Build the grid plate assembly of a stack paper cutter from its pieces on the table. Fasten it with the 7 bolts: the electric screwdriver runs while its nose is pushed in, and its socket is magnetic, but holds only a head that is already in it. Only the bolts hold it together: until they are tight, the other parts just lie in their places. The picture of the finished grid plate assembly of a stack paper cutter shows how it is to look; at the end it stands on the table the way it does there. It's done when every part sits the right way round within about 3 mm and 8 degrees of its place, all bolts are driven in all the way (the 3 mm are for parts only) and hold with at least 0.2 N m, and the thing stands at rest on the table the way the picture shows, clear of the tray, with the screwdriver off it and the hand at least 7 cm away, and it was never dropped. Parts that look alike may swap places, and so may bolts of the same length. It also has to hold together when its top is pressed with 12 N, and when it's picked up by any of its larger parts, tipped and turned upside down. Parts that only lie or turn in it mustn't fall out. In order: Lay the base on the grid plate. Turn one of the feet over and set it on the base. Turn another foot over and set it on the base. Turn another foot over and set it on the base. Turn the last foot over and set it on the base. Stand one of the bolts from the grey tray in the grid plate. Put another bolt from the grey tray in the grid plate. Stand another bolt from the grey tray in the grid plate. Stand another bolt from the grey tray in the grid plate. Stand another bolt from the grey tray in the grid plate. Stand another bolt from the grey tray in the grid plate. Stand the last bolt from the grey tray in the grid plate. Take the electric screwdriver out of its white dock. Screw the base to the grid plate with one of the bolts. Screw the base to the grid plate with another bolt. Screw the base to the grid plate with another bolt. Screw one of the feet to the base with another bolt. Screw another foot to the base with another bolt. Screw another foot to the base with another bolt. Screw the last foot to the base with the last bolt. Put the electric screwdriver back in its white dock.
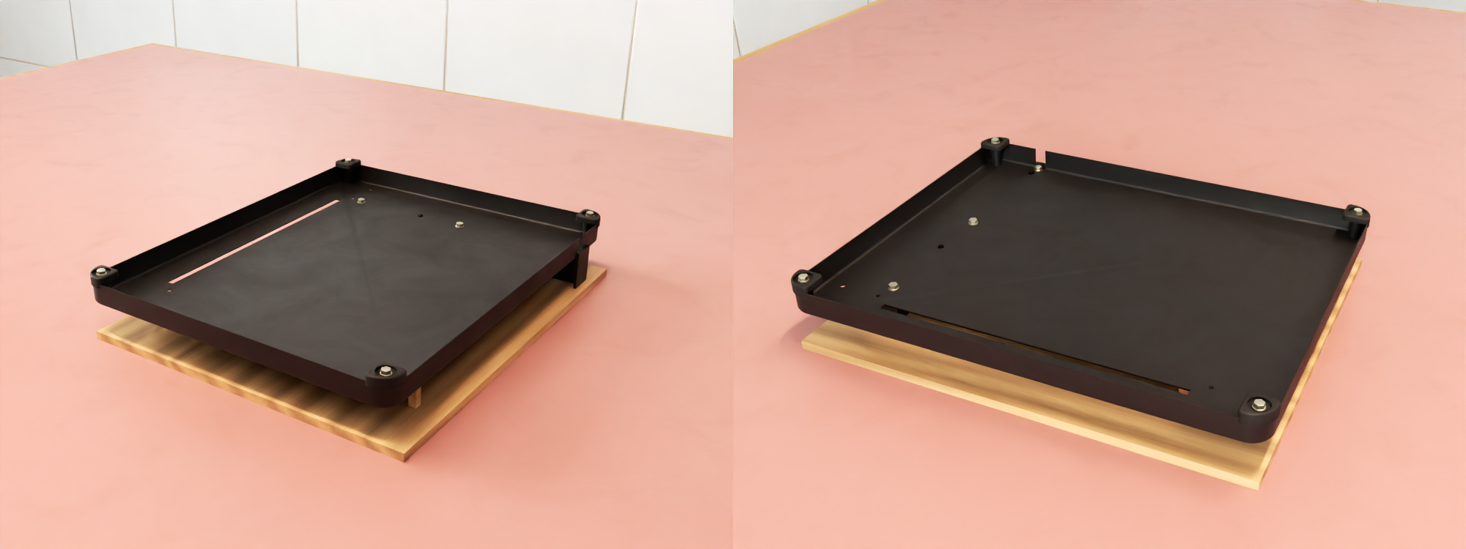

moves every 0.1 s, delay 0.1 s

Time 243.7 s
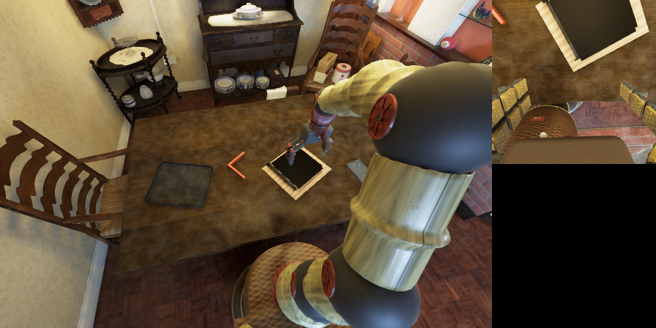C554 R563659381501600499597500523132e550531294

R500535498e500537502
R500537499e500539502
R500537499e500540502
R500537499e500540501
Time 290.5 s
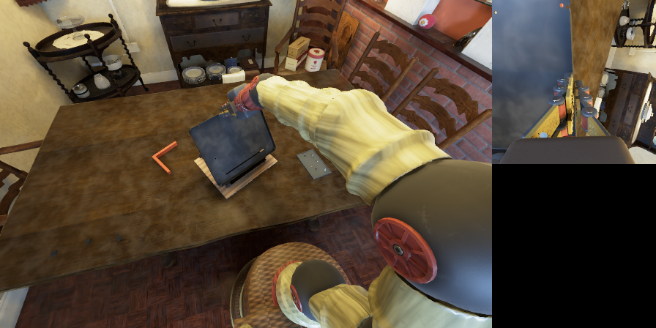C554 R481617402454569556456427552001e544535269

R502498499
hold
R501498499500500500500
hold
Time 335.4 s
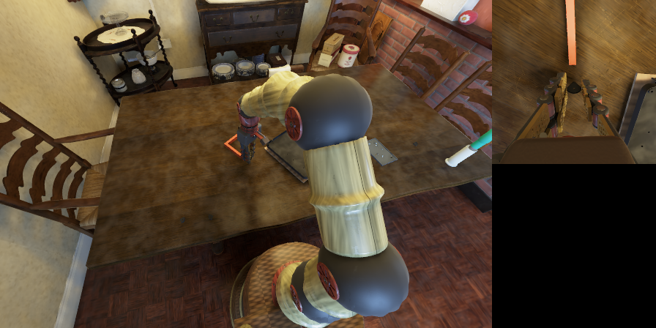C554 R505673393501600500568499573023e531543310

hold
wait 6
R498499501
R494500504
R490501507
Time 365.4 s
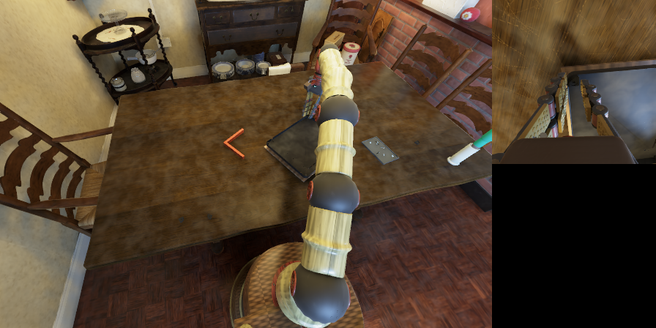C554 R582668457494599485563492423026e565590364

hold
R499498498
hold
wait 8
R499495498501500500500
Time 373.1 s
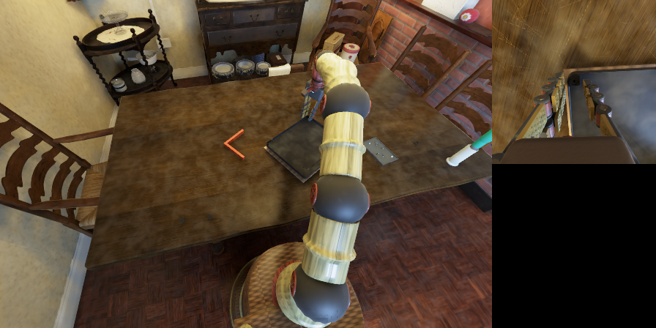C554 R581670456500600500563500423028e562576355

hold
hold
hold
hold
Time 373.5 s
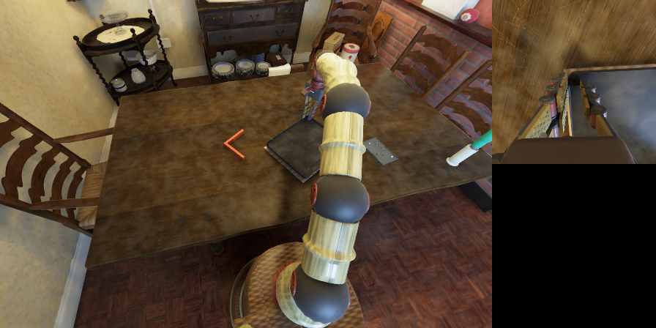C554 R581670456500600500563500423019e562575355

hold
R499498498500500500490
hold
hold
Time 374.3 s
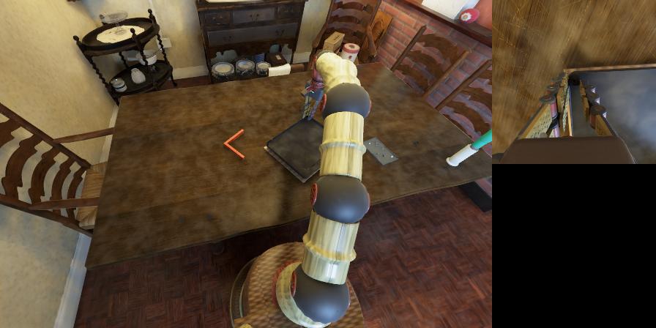C554 R581670456500600500563500422018e562575355

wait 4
R500496499499500500500
R500492499498500500500
R503487503496499501500
R507485507492499501500
R509489511490499501500
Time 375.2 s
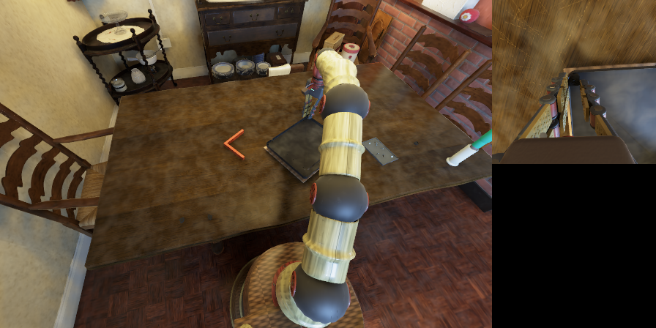C554 R581668457500600498563498422018e562577357

R508494512492500500500
R506498506494500500500
R504498498495500500500e505575523
R502499493e503559516
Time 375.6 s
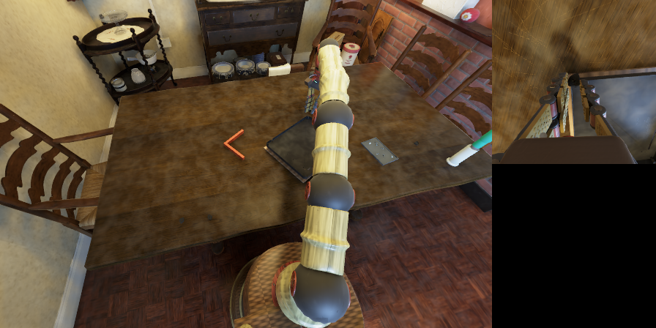C554 R585665462499599486564490424018e565599367

hold
R499501491499500500500
hold
hold
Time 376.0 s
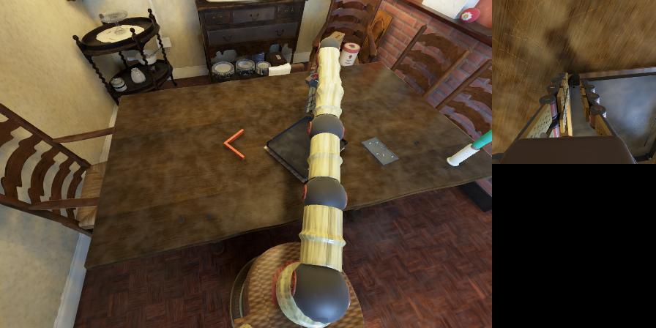C554 R585664462499598483564488424018e566613371

hold
hold
hold
hold
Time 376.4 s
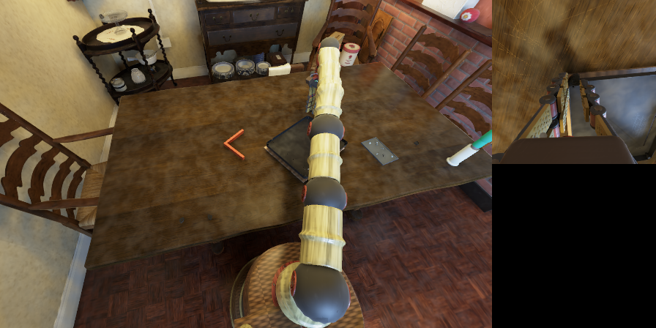C554 R586664462499598483564488424018e566613371

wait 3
R498499495
R496500496501500500500e496474495
R492501492503500500500
R489499487505499499500
R488502485507499499500
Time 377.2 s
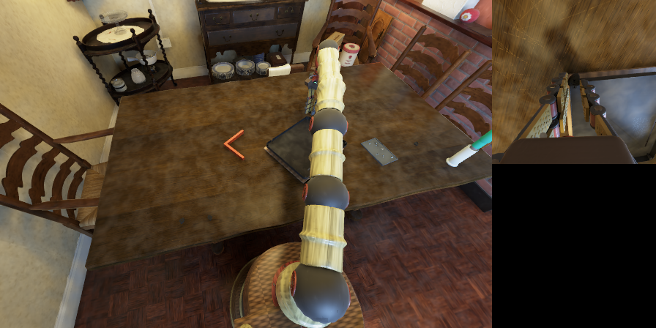C554 R584667461498599483564488424018e565602368

R490504489506500500500
R494504495
R498505498
R499505499
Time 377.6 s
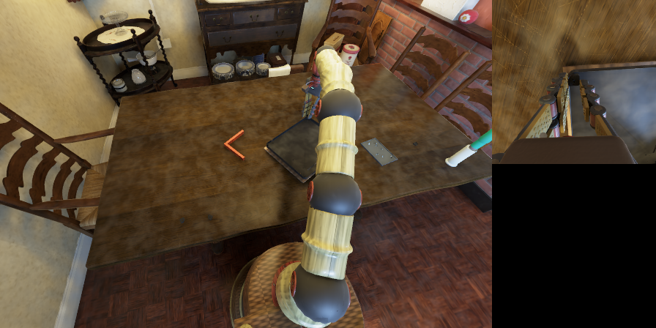C554 R581669458499600491564493424018e563584361

R499502498
R498499497
hold
R499499497
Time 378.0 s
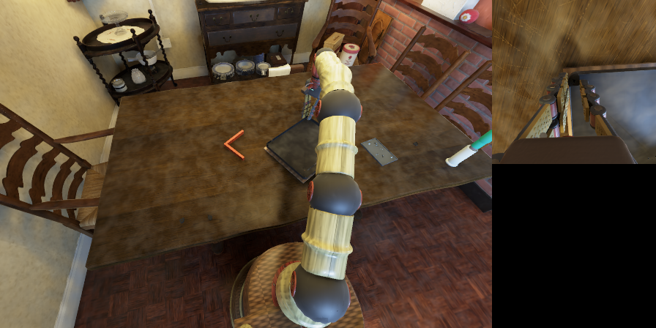C554 R581671457499600490564493424018e563584361

R499499496
R499500496
hold
R499501496
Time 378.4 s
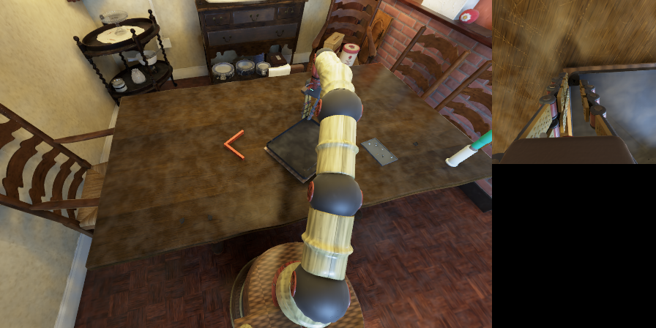C554 R581671457499600491564494424018e563583360

R499501496499500500500
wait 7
R499501496499500500514
R499501496499500500512
hold
hold
hold
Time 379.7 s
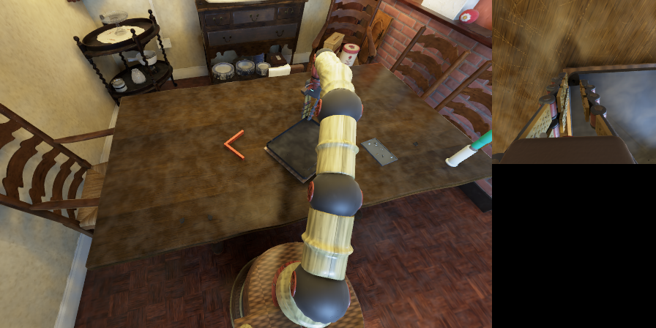C554 R581671457499600491565494424021e562583360

hold
R499498499
hold
hold
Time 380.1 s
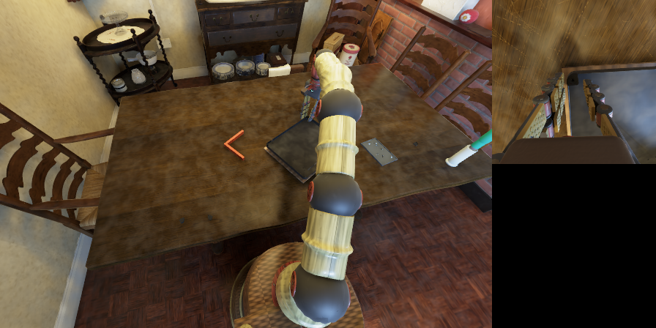C554 R581672457499600490565493424030e563583361

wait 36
R499495498
R498491497
R494485493501498500503
R486480485501495500500
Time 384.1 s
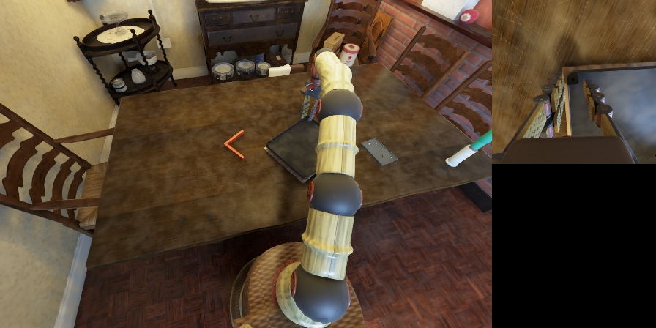C554 R581670456499600490565493424030e562583360

R477479475501492501500
R468485466500490501500
R462492462500488501500
R459497462500487501500
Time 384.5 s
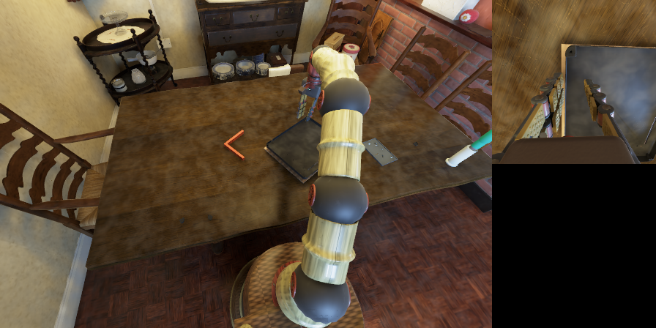C554 R573664448499600492572495431033e558569352

R459498463501487501500
R458499462500486501500
R457498461500485501500
R457499461500485502500
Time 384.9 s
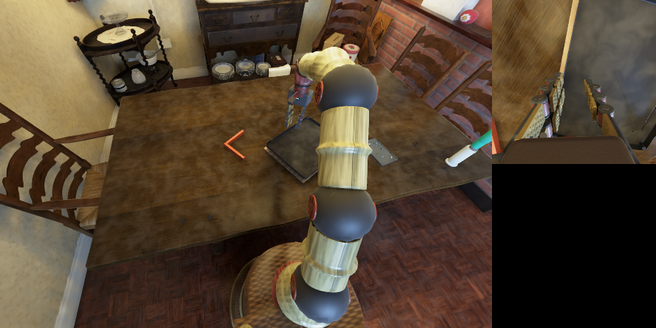C554 R556664433500600493584496446033e550555340

R458498461500485502500
R460496461500485501500
R460496462500485501500
R459498462500484502500
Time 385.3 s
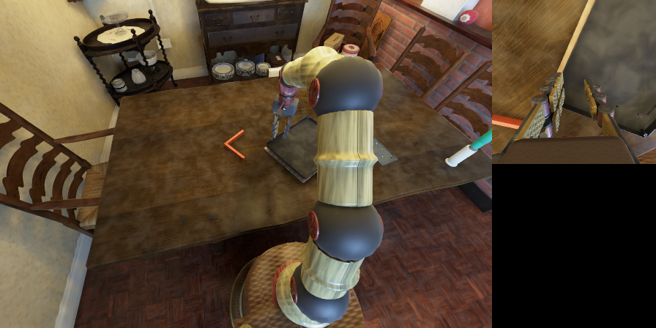C554 R539664418500600494594497465033e543546328

R459499462500484502500
R460499461501483501500
R460498461500483501500
R460498462500482502500
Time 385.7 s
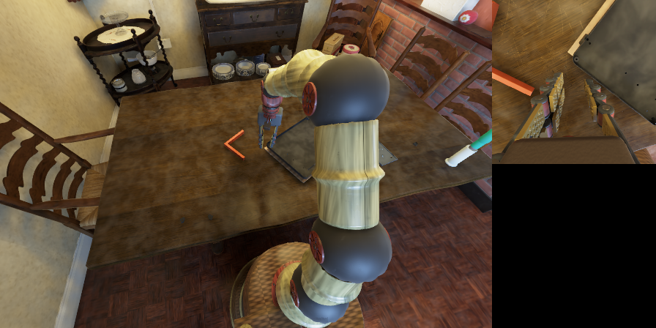C554 R523664403501600495599499487033e537540316

R460499464500482502500
R461498463500482502500
R460497463500481501500
R460496463500481501500
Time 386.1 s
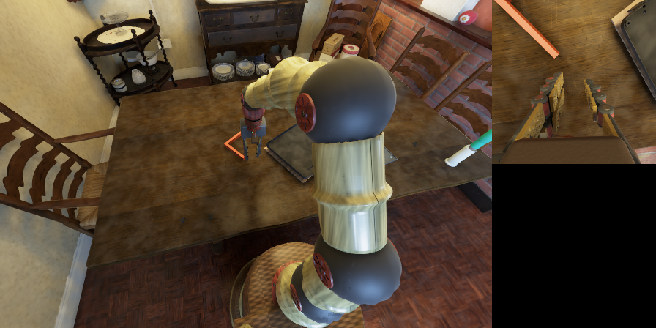C554 R506664388501600496599500513033e532536306

R458497464500480501500
R456497467500480502500
R455497468500479502500
R455496468500479502500
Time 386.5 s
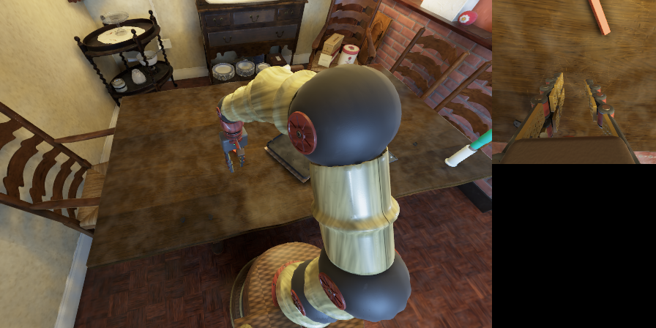C554 R489663373501600497592500540033e528534298

R455496467500479501500
R454498465500480501500
R455500464500480501500
R458499463500480502500
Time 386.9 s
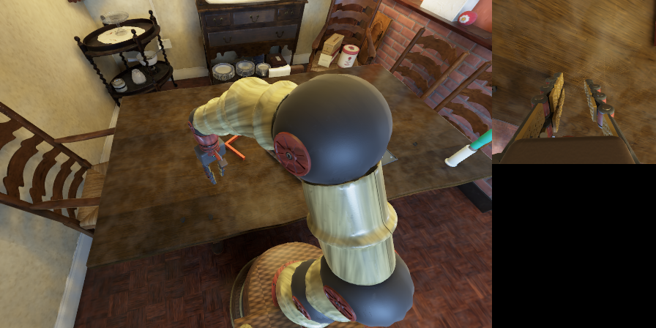C554 R470662360502600499576500565033e523533293

R461498462500479502500
R462499461500479502500
R464504460499480501500
R468510460499480501500
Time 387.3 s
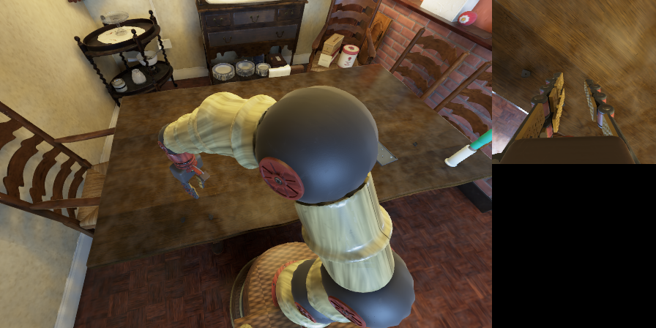C554 R453663345501600500554499584033e519533288

R473516462500482501500
R477521467500484501500
R482523475500488501500
R490521485499493501500
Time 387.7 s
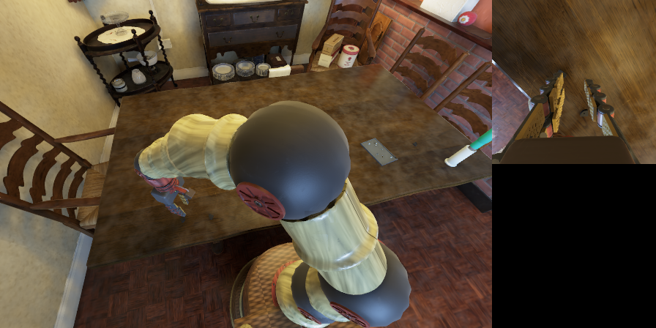C554 R442669329501600501531499595033e512535285

R497514492499497501500
R500506497
hold
hold
